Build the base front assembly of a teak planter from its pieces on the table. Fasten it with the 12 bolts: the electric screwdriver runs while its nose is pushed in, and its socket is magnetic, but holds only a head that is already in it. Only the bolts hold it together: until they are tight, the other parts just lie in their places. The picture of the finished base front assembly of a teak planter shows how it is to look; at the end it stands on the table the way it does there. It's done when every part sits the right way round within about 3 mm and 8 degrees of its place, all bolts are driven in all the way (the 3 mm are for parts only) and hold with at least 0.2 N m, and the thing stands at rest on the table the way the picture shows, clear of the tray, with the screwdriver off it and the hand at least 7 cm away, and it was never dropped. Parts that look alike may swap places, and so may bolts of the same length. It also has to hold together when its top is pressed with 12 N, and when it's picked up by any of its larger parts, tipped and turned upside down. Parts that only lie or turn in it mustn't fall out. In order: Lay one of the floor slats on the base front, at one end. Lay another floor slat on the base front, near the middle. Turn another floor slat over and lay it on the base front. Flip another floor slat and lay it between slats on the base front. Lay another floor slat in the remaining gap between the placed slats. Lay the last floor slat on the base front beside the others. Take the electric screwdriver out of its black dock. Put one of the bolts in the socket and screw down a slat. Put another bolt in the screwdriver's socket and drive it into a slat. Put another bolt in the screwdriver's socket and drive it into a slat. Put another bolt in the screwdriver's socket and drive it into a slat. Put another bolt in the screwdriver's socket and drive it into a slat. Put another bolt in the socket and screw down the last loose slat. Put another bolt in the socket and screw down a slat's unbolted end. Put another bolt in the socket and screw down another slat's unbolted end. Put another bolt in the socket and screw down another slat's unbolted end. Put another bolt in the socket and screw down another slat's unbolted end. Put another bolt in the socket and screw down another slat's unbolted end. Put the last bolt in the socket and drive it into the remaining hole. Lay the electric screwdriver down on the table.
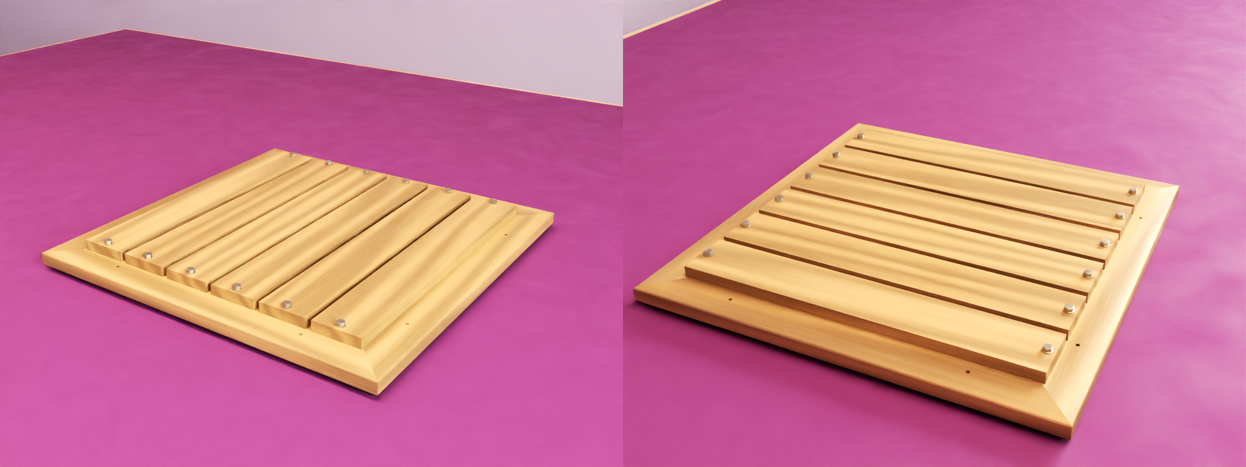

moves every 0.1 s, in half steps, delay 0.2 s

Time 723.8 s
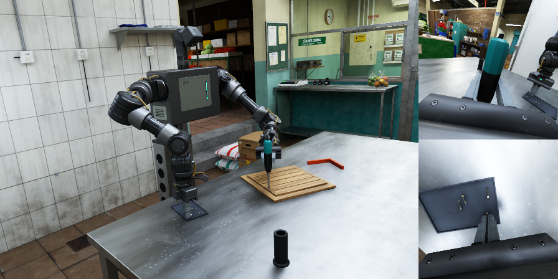C514 R469642521500600500555500417002e421534531 L554602557481500402402500519032e580592686

hold
R499502498
hold
L500514500
hold
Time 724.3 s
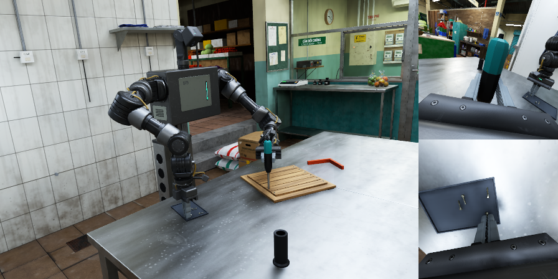C514 R469642521500600500555500417002e421534531 L554603557481500402402500519032e580592686

hold
R500492500
R500476500
R508460500501500497500
R520452502503500495500
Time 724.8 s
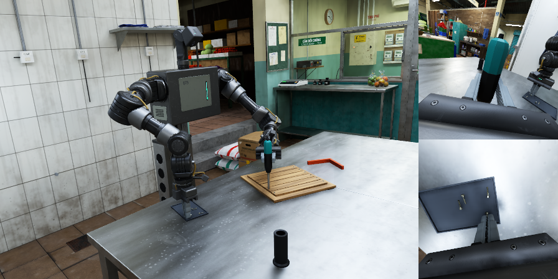C514 R469642521500600500555500417002e421534531 L554603557481499402402500519032e580592686

R542458508505502490500
R570478516510506484500
R594492521512508477500
R608498525515508472500
R615500527514508471500
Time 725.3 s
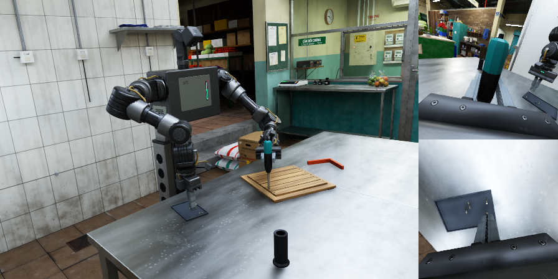C514 R479632524509600504553499415002e422531530 L554603557481500402402500519032e580592686

R617500527514508471500
R617500527514508471500
R617500527515510468500
R617498527515510468500e536534508
R615498525513510469500
